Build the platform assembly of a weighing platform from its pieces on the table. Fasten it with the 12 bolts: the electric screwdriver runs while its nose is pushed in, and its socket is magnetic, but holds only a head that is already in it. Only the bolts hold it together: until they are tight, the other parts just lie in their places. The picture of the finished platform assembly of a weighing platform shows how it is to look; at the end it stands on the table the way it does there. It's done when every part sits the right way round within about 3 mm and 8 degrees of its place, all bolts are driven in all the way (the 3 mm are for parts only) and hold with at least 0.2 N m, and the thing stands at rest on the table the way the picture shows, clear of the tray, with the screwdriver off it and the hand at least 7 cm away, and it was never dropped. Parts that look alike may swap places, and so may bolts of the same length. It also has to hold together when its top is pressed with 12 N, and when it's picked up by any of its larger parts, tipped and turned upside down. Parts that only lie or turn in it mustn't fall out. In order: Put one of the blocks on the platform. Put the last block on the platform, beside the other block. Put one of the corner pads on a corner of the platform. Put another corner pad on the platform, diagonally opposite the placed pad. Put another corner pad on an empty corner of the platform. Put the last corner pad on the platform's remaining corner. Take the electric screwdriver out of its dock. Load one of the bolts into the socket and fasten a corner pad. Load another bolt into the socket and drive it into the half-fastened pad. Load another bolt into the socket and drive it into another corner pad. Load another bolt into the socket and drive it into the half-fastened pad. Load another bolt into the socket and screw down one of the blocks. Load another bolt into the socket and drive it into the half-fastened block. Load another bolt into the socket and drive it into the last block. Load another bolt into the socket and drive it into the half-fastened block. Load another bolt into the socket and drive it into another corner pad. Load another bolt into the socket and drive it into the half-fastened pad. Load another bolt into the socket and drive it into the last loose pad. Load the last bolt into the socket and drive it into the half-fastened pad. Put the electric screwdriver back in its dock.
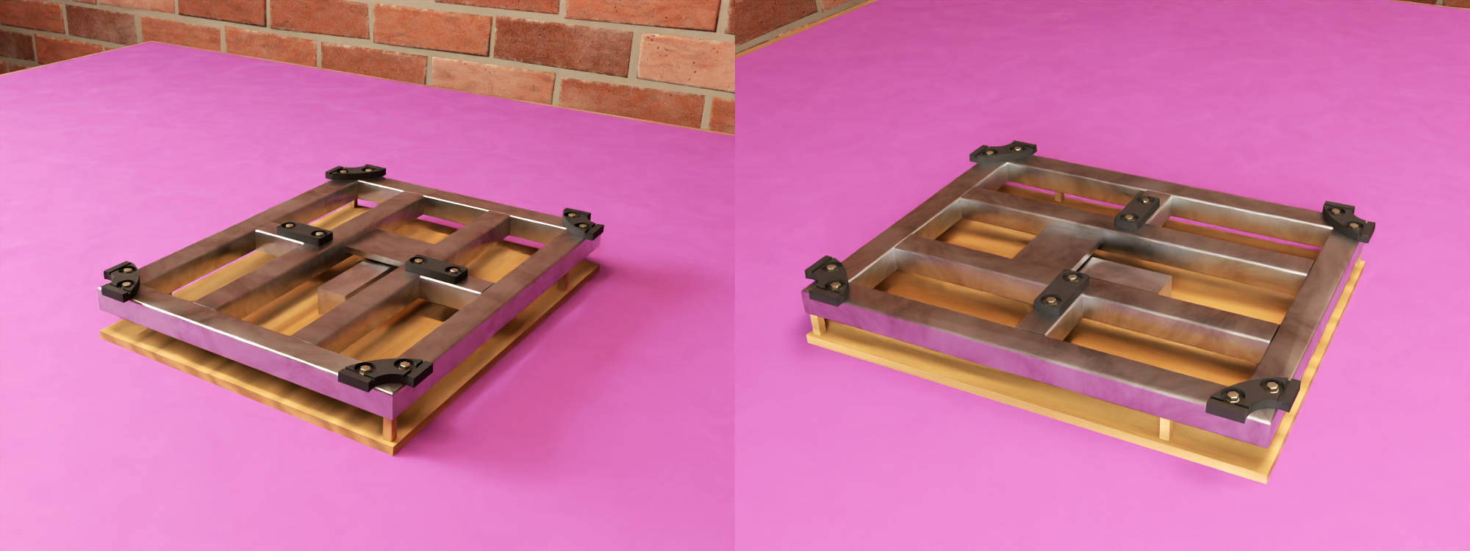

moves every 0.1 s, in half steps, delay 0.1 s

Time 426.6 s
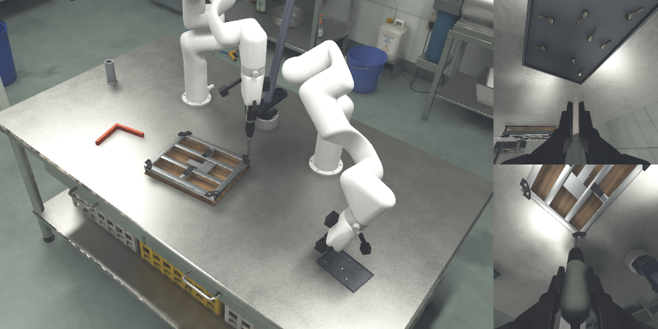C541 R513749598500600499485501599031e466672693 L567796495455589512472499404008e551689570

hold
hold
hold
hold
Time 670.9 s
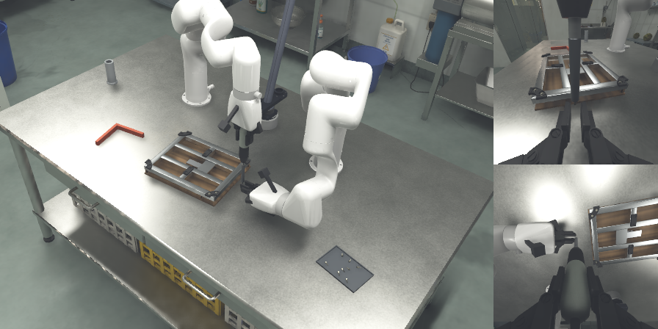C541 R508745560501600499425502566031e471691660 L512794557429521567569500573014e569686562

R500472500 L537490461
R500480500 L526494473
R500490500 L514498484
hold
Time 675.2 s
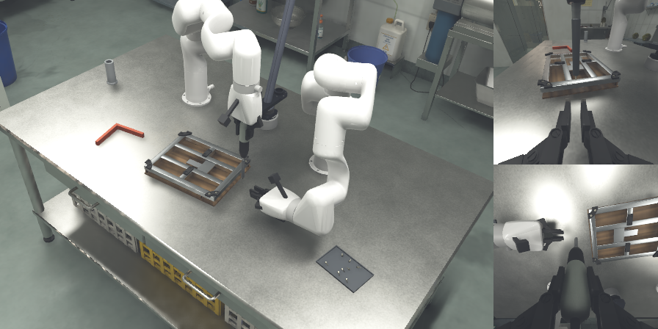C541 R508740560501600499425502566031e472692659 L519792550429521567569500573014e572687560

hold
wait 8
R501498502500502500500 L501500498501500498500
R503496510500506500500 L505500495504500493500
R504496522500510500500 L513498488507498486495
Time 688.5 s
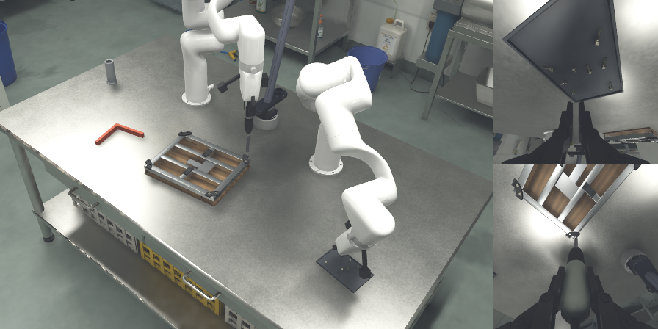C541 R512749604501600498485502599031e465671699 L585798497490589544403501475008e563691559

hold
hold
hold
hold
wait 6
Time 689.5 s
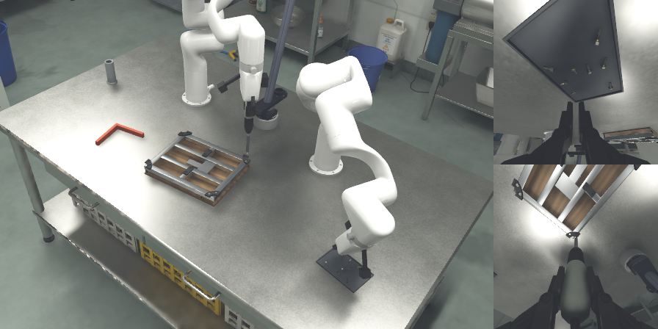C541 R512749604501600498485502599031e465671699 L585798497490589544403501475008e563691559

hold
hold
hold
hold
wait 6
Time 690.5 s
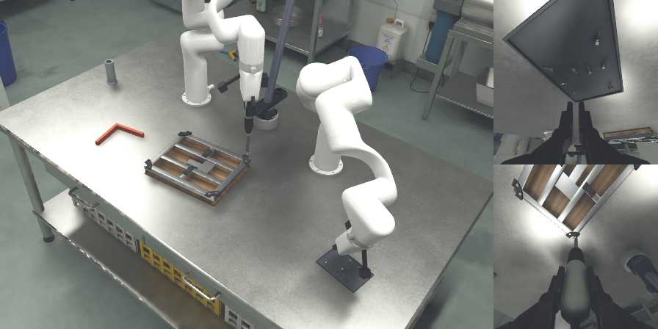C541 R512749604501600498485502599031e465671699 L585798497490589544403501475008e563691559

hold
hold
hold
hold
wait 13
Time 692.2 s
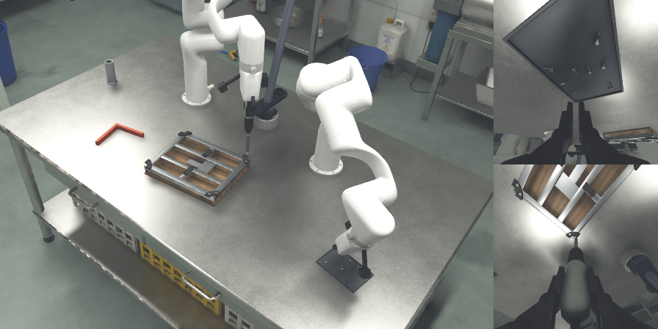C541 R512749604501600498485502599031e465671699 L585798497490589544403501475008e563691559

hold
hold
hold
hold
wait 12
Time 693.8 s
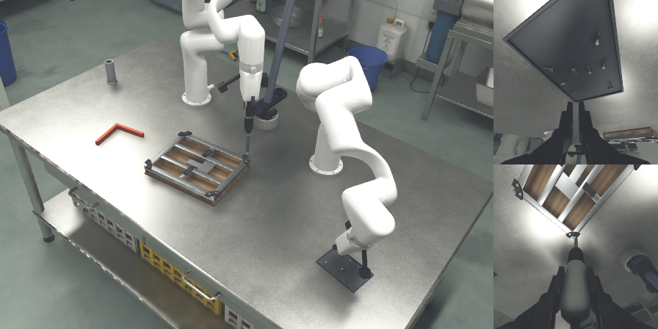C541 R512749604501600498485502599031e465671699 L585798497490589544403501475008e563691559

hold
hold
hold
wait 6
R498500501 L501500498
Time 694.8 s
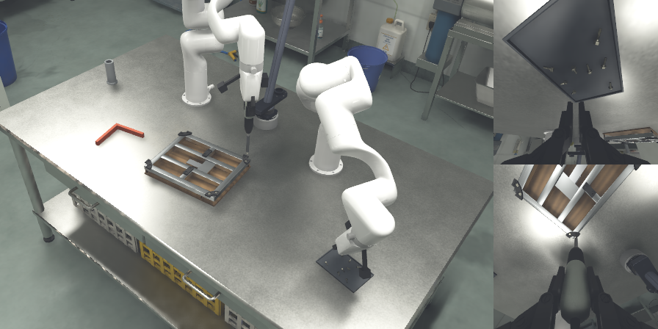C541 R512749604501600498485502599031e465671699 L585798497490589544403501475008e563691559

R494504500 L502504491
R489508497 L504510482
R487510497 L507516471
R491510498 L510520466501502502500
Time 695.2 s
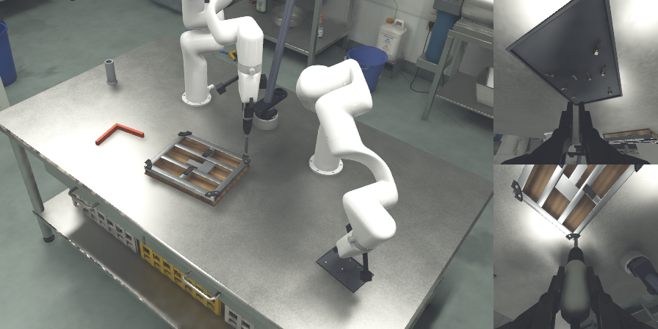C541 R510750603501600498485502599031e465671699 L585799494490589544403501475008e563693557

R496508499 L507520478
R498506499 L503518487500500500500
R498506501 L500514494
R500504500 L500512500
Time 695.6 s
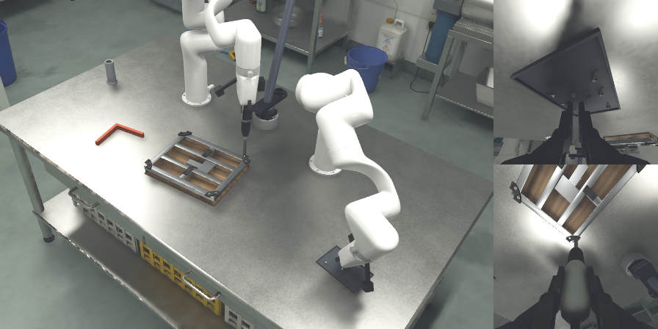C541 R509752603501600499485502599031e464671698 L587803489490589544403501476008e564698552

L500510500
R500500500 L498508501
L500506500
hold
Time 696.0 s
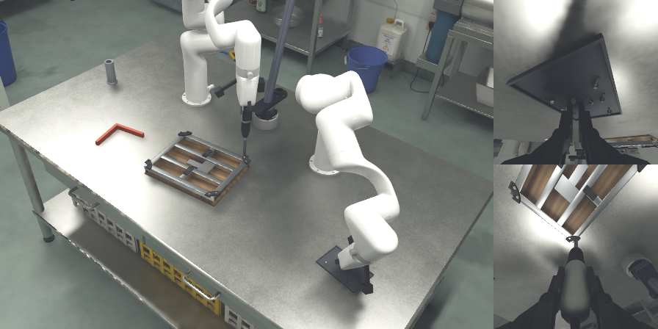C541 R509753603501600498485502599031e465671698 L587805489490589544403501476008e564699551

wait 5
L500506500
hold
hold
hold
L500508500500500500495
hold
hold
hold
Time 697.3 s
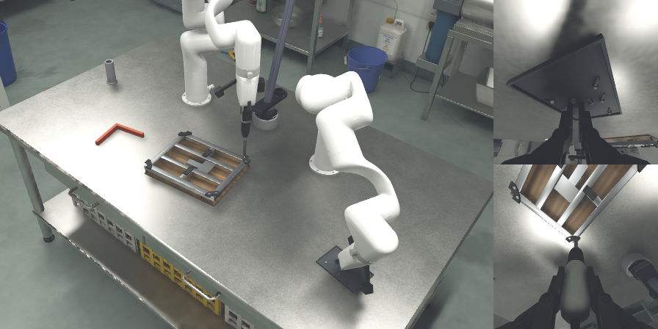C541 R509753603501600498485502599031e465671698 L587805489489589544403501476008e564699551

hold
hold
hold
hold
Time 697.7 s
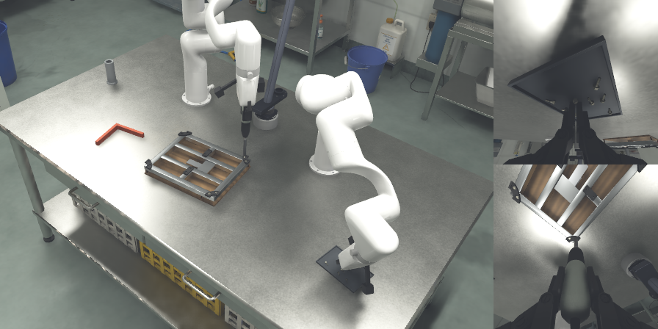C541 R509753603501600498485502599031e465671698 L587805489490589544403501475002e564699551

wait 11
R500502500 L499504502
R499506498 L499500502
R500508500 L497490505500502500500
R500508500 L494476508499504502500
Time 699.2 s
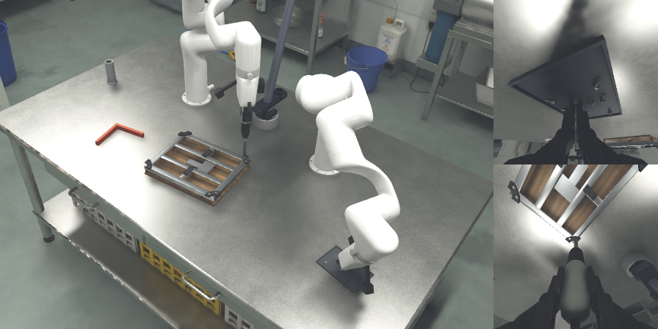C541 R509754603501600499485501599031e465671698 L587805490490589544403501476002e564699551

R500512500 L483468513499514511500
R500516500 L472470528499526519500
R500518500 L451478542497538530500
R498518501 L440480547495548536500
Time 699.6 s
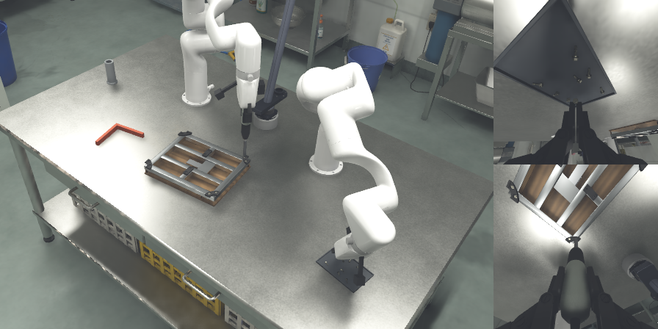C541 R510755603501600499485501599031e465671697 L582799494487589544401490490002e565694556

R499518502 L434484556496552540500e506466538
L432484557493554543500
L437486558491552544500
L437490558491550544500
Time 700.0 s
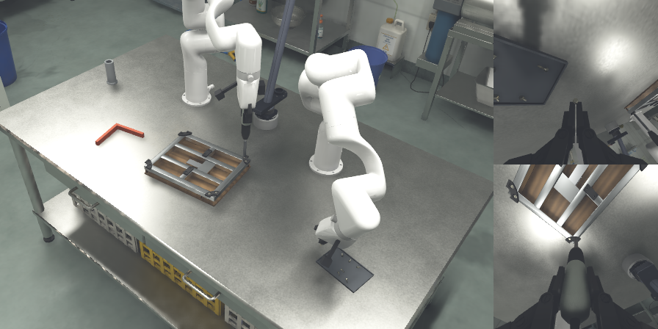C541 R510755603501600499485501599031e465671697 L568795506478586547413461529002e567686564

L435492560488550542500
R498518501 L436492562486548543500
R498516501 L432494563485550545500
L431496561485550545500
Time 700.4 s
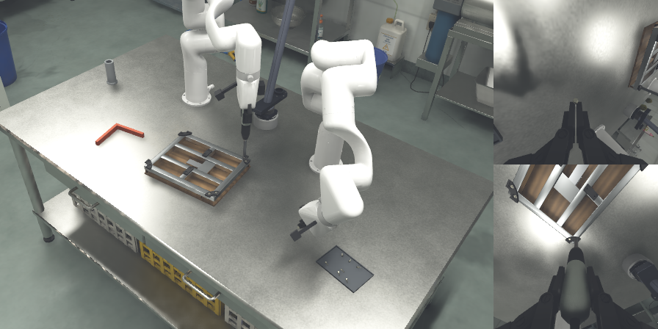C541 R510755602501600499485501599031e465671697 L554793520468581549446442561002e571679573

L433498559483548546500
L434500556481546546500
L435504558479544547500
L432508563477546547500
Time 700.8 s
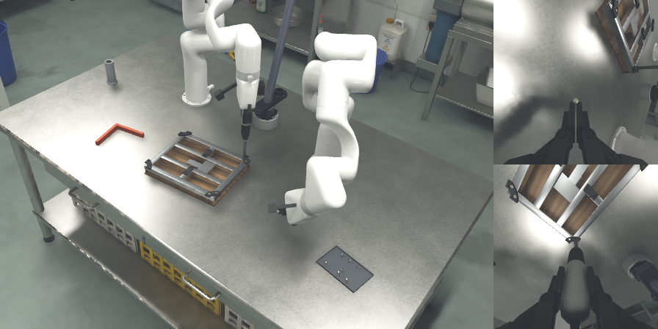C541 R510755603501600499485501599031e465671697 L539793533460576551494442581002e573676578

L438512562475542548500
L438512562475542548500
L437510558473542548500
R498514501 L436510556473540546500
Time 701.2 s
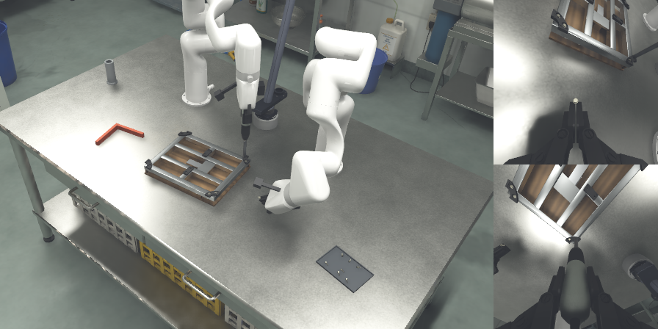C541 R510756603501600499485501599031e465671697 L525796546451569553539463584002e573675582

R498514501 L441512551474536542500
L448512545477530537500
L463510532484520527500
L476506521490512517500
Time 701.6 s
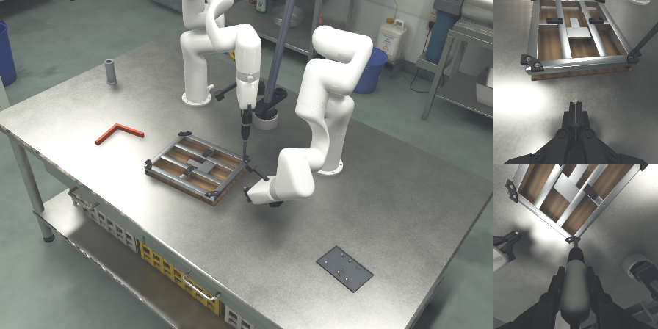C541 R510756602501600499485501599031e465671697 L513798557445564554567494574002e571675583

R499514502 L491502504
L497500503499502502500
hold
hold
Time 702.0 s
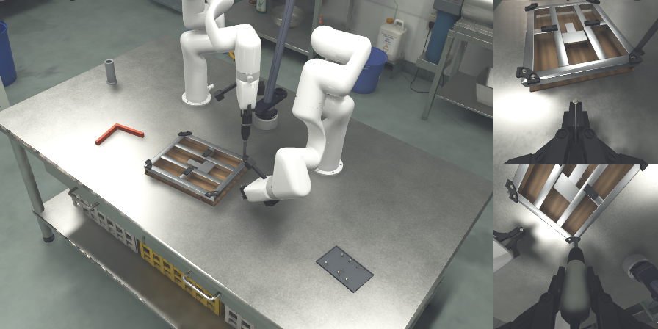C541 R510756603501600499485501599031e465671697 L511799558443562554569501572002e570675583

hold
hold
hold
hold
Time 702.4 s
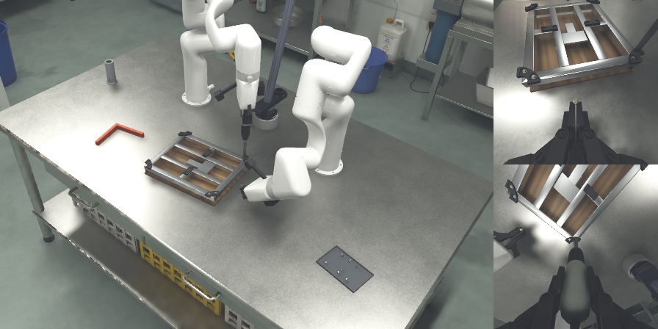C541 R510756603501600499485501599031e465671697 L511799558443562554569501572002e570675583

hold
hold
hold
hold
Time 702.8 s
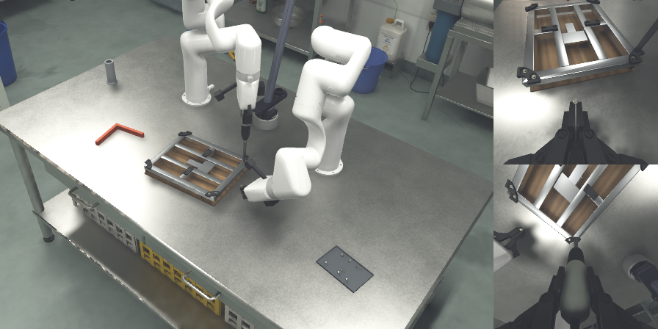C541 R510756603500600499485501599031e465671697 L511799558443562554569501572002e570675583

hold
hold
hold
hold
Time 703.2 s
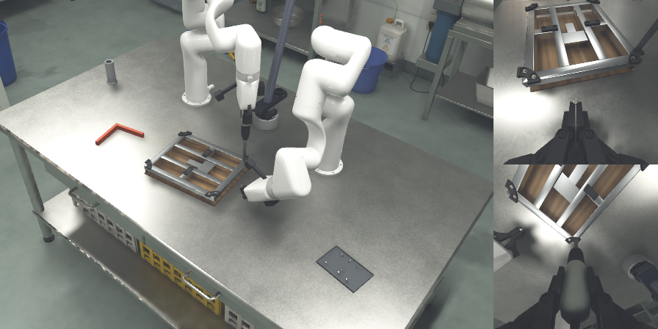C541 R510756603501600499485501599031e465671697 L511799558443562554569501572002e570675583

hold
hold
hold
hold
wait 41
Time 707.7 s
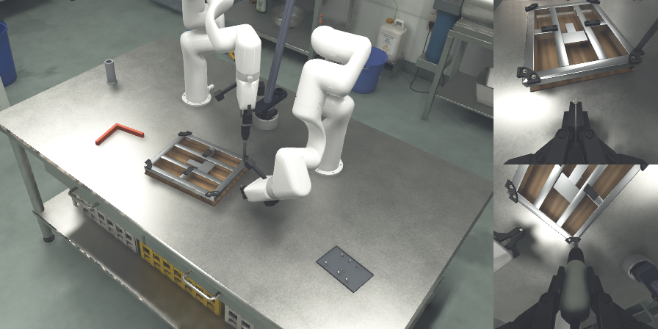C541 R509756603501600499485501599031e465671697 L511799558443562554569500572002e570675583

hold
hold
hold
hold
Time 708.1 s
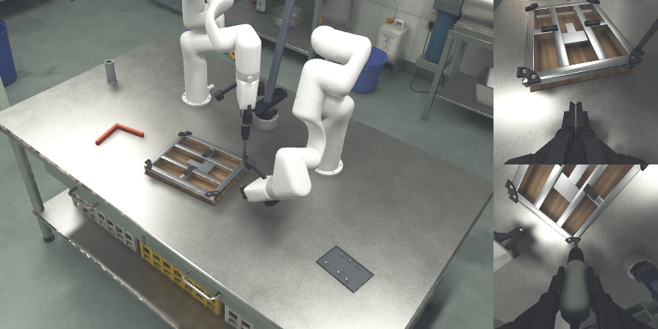C541 R509756603501600499485501599031e465671697 L511799558443562554569500572002e570675583

hold
hold
hold
hold
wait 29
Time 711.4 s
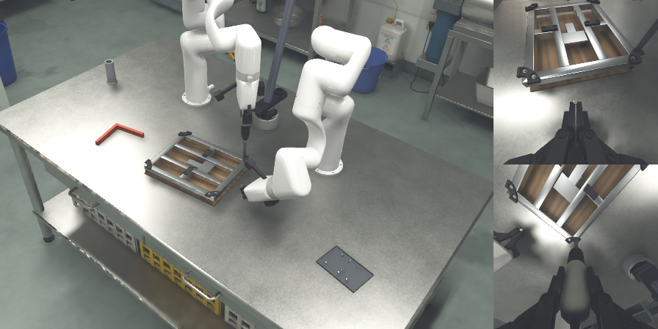C541 R509756603501600499485501599031e465671697 L511799558443562554569500572002e570675583

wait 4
R498508501
R498498501
R499488502
R499478498498498501500
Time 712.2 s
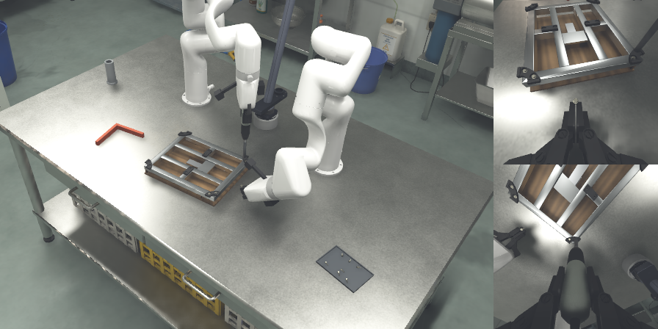C541 R509755603501600499485501599031e465671697 L511799558443562554569500572002e570675583

R501462489500494500500
R500454469500488500500
R498464453501480502500
R496472439501474502500
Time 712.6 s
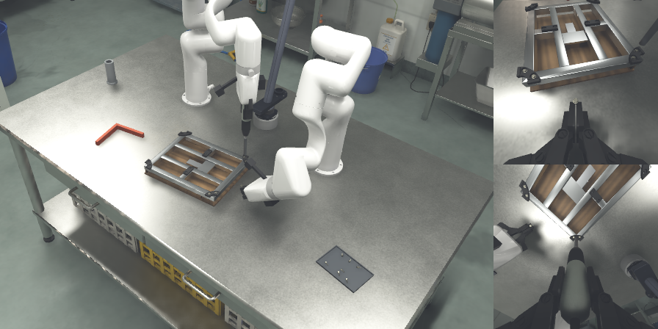C541 R509748599501600498478502598031e465671696 L511799558443562554569500572002e570675583

R499476432500468500500
R498484428500466500500
R498490430500468500500
R500494430499468498500
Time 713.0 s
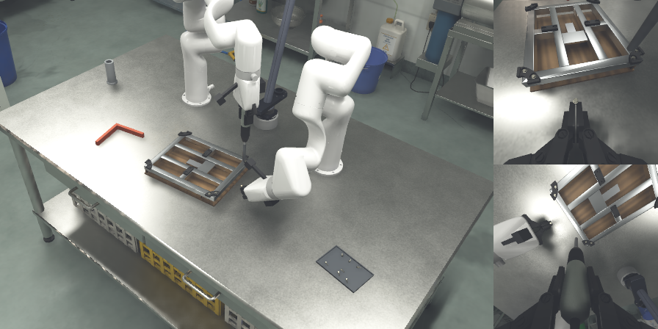C541 R509744584501600499456501590031e467675684 L511799558443562554569500572002e570675583

R500500430499468498500
R500506430498468501500
R500508436498470501500
R499504449498476501500
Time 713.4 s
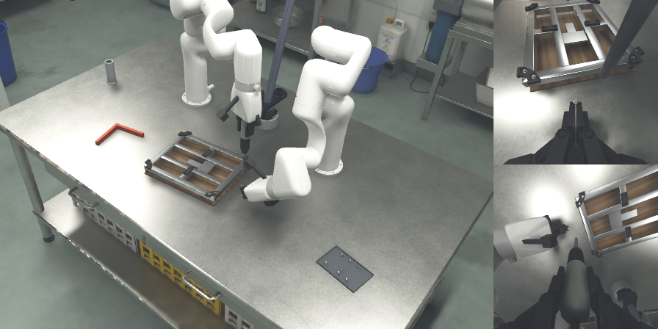C541 R509745568501600500435501576031e469683669 L511799558443562554569500572002e570675583

R498500469500486500500
R500498485
hold
hold
